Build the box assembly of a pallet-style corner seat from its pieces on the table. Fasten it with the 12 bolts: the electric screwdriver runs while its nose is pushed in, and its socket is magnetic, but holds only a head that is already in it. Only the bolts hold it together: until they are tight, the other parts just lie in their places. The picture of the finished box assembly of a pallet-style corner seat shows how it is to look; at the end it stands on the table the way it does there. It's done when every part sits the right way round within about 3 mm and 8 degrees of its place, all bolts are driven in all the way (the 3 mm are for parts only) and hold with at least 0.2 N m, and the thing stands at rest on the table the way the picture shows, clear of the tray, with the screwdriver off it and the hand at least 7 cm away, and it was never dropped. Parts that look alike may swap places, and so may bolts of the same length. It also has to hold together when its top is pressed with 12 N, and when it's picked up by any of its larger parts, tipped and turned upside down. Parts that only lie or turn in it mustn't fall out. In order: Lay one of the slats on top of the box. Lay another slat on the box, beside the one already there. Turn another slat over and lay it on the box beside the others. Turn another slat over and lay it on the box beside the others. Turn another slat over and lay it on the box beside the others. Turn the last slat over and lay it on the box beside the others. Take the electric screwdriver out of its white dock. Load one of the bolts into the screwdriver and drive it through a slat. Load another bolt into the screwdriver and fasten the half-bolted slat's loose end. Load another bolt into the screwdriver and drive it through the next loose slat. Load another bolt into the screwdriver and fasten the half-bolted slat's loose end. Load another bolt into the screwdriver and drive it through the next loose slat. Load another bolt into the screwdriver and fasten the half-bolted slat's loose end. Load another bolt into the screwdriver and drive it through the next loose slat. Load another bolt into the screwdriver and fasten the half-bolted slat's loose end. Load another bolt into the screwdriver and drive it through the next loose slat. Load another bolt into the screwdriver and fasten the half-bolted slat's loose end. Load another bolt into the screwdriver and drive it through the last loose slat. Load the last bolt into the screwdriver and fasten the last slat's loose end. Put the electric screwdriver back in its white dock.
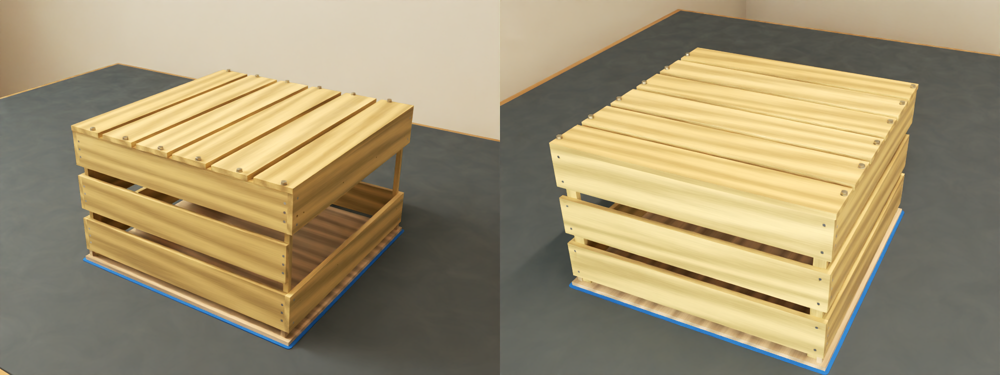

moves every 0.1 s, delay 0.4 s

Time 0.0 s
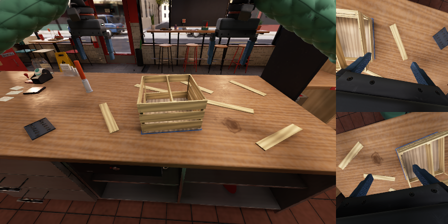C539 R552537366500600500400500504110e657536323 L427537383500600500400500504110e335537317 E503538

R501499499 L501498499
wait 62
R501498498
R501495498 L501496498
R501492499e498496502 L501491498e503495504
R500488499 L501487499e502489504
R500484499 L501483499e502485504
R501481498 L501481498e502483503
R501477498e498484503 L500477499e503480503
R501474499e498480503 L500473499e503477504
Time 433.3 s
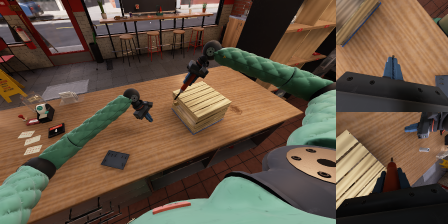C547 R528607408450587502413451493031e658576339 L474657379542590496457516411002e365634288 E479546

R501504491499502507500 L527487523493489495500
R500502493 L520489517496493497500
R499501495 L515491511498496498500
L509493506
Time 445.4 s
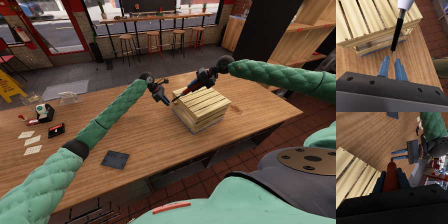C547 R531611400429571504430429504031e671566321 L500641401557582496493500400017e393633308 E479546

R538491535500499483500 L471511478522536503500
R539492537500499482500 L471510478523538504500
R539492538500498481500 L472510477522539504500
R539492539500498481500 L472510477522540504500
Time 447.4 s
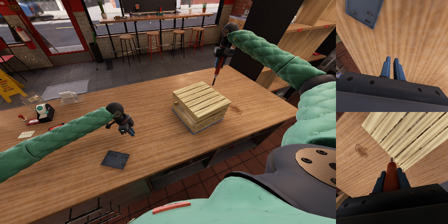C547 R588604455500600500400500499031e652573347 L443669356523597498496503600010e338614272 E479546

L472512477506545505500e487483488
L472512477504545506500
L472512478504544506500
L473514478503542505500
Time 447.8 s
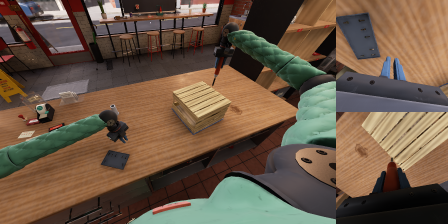C547 R588604455500600500400500499031e652573347 L430674347515599498558493581010e331608264 E479546

L475514479502536504500
L478513482501529503500
L483512486501520502500
L488509490501512502500
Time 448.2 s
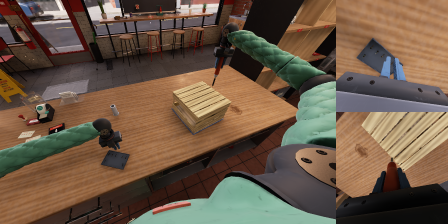C547 R588604455500600500400500499031e652573347 L419680338505600498596495529010e324601257 E479546

L493506494500505501500
L497503496
hold
hold
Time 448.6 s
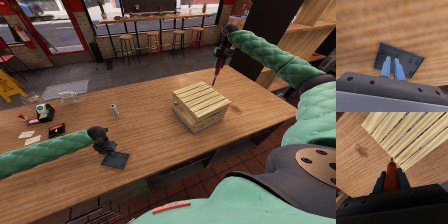C547 R588604455500600500400500499031e652573347 L410686332501600499600499491010e321597250 E479546

L499499499
hold
hold
hold
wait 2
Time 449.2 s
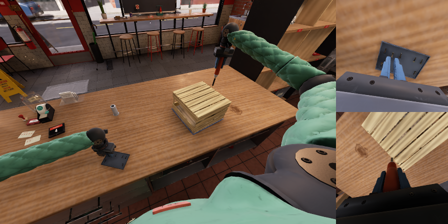C547 R588604455500600500400500499031e652573347 L409688331500600499599500489010e320597248 E479546

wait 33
R500498498
R500500497
R500501496
R500501496
R500500496
R500500497
R500501498
hold
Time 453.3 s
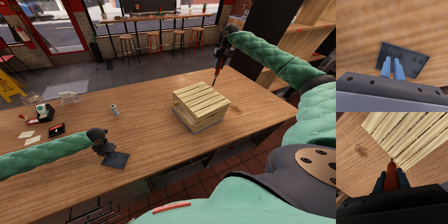C547 R588605455500600500400500499031e653573346 L409688331500600499599500489010e320597248 E479546

R499499498
R499499498
R500499498
hold
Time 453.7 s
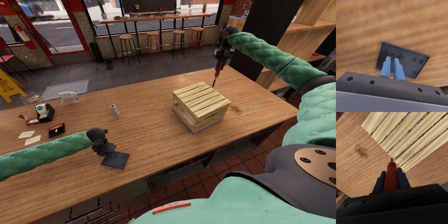C547 R589607454500600500400500499031e653573346 L409688331500600499599500489010e320597248 E479546

R500498499
R499498500
hold
R498497499
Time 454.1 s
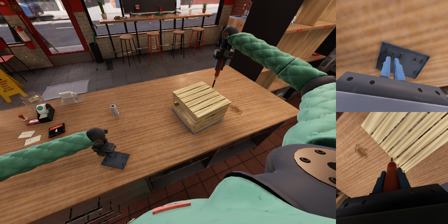C547 R589607454500600500400500499031e654573346 L409688331500600499599500489010e320597248 E479546

R498497498
R499497497
R500497497
R501497497
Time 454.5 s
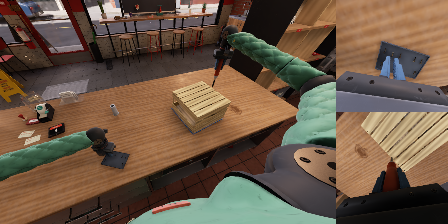C547 R589607454500600499400500499031e653574346 L409688331500600499599500489010e320597248 E479546

hold
R500497499
R500498500
R499499500
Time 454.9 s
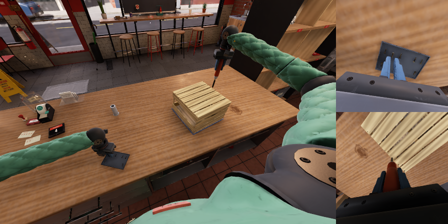C547 R588607454500600500400500499031e653574346 L409688331500600499599500489010e320597248 E479546

R498499499
hold
R499498498
hold
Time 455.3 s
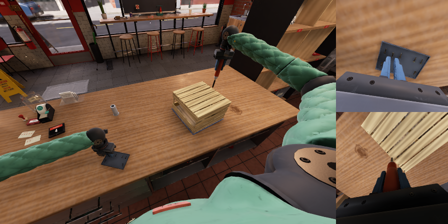C547 R589607454499600500400499499031e653574346 L409688331500600499599500489010e320597248 E479546

R500498498
R499499498
hold
hold
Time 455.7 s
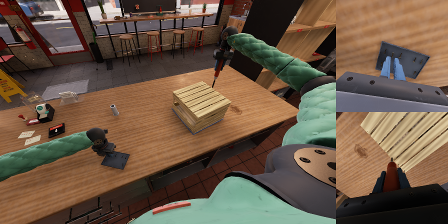C547 R588608454500600500400500499031e653574346 L409688331500600499599500489010e320597248 E479546

R500497499
hold
hold
R499497498
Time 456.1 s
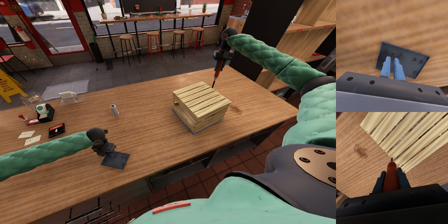C547 R588609454500600500400500499031e653574346 L409688331500600499599500489010e320597248 E479546

hold
Re491512507
R500498498
hold
hold
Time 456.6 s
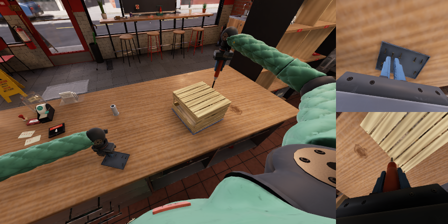C547 R588609454500600500400500499031e653574346 L409688331500600499599500489010e320597248 E479546

hold
hold
hold
hold
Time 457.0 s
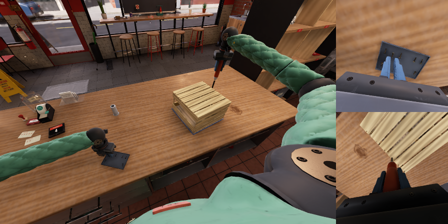C547 R588609454499600500400499499031e653576346 L409688331500600499599500489010e320597248 E479546

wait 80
R499499499 L500501499
R499500499 L500502499
L500504499
R500501498 L499505499
R500502498 L499505499
L500504500
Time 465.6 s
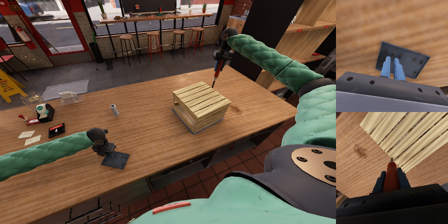C547 R588609454499600500400499499031e653576346 L409688331500600499599500489010e320598249 E479546

L500503500
L500503499
L500503499
L500502499
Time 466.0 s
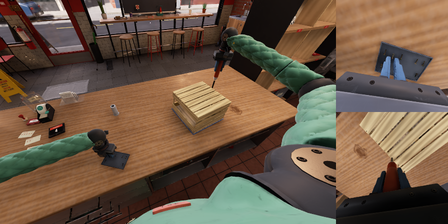C547 R588609454499600500400499499031e653576346 L409691331500600499599500489010e321599249 E479546

hold
hold
L500499499500499500490
R500501498
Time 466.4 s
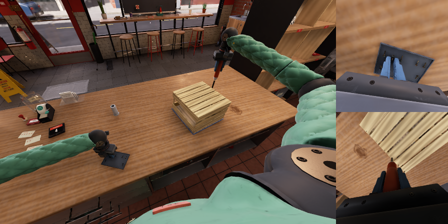C547 R588609455499600500400499499031e653576346 L409692331500600499599500489010e321600249 E479546

hold
hold
hold
hold
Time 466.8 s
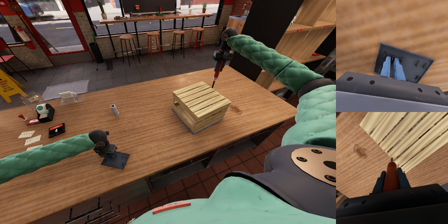C547 R588609455499600500400499499031e653576346 L409692331500600499599500489009e321600249 E479546

hold
R499501499
hold
hold
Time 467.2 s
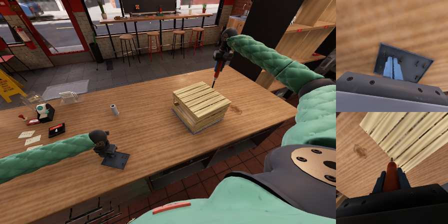C547 R589609454499600500400499499031e653576346 L410692331500600499599500489002e321600249 E479546

R500501498
hold
hold
hold
